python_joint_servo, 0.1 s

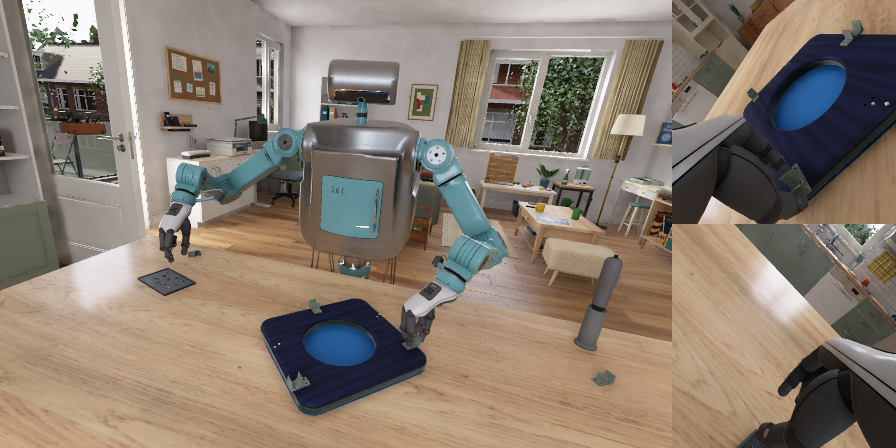R joints 14 52 2 117 47 -76 16, 480 -379 122, 0 1 -100, 100 8 0, 21, tips 15 21 124, 15 72 125, 6 43 74. L joints 19 37 -11 107 56 -72 -25, 479 261 42, 2 0 -100, -71 70 -2, 9, tips 16 -29 124, 16 -61 125, 7 -45 63. Torso joints 269. Base. Camera 1134 258 497, -91 -28 -30, -31 95 7
right.servo_j([0.253, 0.902, 0.026, 2.038, 0.823, -1.334, 0.281])
right.gripper.move(0.021)
right.move_thumb(0.015, 0.021, 0.124)
right.move_index(0.015, 0.072, 0.125)
right.move_middle(0.006, 0.043, 0.074)
left.servo_j([0.339, 0.654, -0.189, 1.875, 0.970, -1.261, -0.439])
left.gripper.move(0.009)
left.move_thumb(0.016, -0.029, 0.124)
left.move_index(0.016, -0.061, 0.125)
left.move_middle(0.007, -0.045, 0.063)
torso.move(0.269)
base.move(0.000, 0.000, 0.000)

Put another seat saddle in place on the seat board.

right.servo_j([0.254, 0.902, 0.026, 2.037, 0.823, -1.334, 0.281])
right.move_index(0.015, 0.071, 0.125)
right.move_middle(0.006, 0.044, 0.074)
left.servo_j([0.339, 0.652, -0.190, 1.872, 0.969, -1.259, -0.440])
left.gripper.move(0.000)
left.move_thumb(0.016, -0.038, 0.122)
left.move_index(0.017, -0.055, 0.124)
